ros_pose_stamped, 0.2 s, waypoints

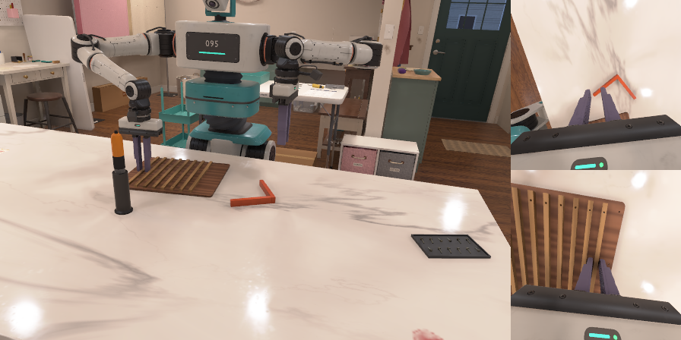R 420 -132 20, 0 -1 -100, 15 -99 1, 17. L 389 329 169, 0 0 -100, 100 0 0, 25. Base. Camera 1454 561 495, -89 -26 -37, -30 95 4
right_pose: {position: {x: 0.4197, y: -0.1324, z: 0.0204}, orientation: {x: 0.997, y: 0.077, z: -0.001, w: 0.005}}
right_gripper: {position: 0.0165}
left_pose: {position: {x: 0.3891, y: 0.3294, z: 0.1687}, orientation: {x: -0.707, y: -0.707, z: 0.001, w: 0.001}}
left_gripper: {position: 0.0245}
base: {forward: 0.0000, left: 0.0000, turn_left: 0.000}

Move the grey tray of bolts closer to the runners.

right_pose: {position: {x: 0.4197, y: -0.1324, z: 0.0294}, orientation: {x: 0.997, y: 0.077, z: -0.001, w: 0.005}}
left_pose: {position: {x: 0.3919, y: 0.3393, z: 0.1657}, orientation: {x: -0.716, y: -0.698, z: -0.006, w: 0.001}}
left_gripper: {position: 0.0000}
